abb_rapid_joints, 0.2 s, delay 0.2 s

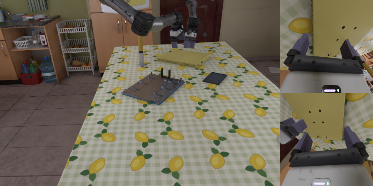R joints 63 7 -95 103 62 -71 -89, 351 125 148, -4 29 -96, 12 -95 -29, 94. L joints 38 70 -81 119 64 -50 58, 331 301 69, 3 -29 -96, 12 -95 29, 94. Torso joints 413. Base. Camera 1198 -1150 571, -62 63 -47, 74 67 -6
T_ROB_R: MoveAbsJ [63.0,7.3,-95.2,103.3,61.8,-71.2,-89.2], vmax, fine, tool0;
T_ROB_R: g_MoveTo 94.0;
T_ROB_L: MoveAbsJ [38.3,69.7,-81.0,118.5,63.5,-50.2,57.7], vmax, fine, tool0;
T_ROB_L: g_MoveTo 94.0;
Set_torso [413.0];
Set_base [0.0,0.0,0.0];

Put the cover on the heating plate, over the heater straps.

T_ROB_R: MoveAbsJ [58.4,7.0,-98.5,96.9,57.9,-65.8,-92.7], vmax, fine, tool0;
T_ROB_L: MoveAbsJ [35.7,66.1,-81.8,113.4,61.2,-47.4,57.0], vmax, fine, tool0;
